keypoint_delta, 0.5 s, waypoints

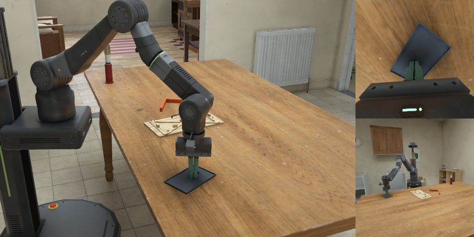R 53 645 1062, 1 100 -1, -100 1 6, 2. Base. Camera 1420, 0 39 92, 100 0 0

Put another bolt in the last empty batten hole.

R499500484496501501505500500 B500500500
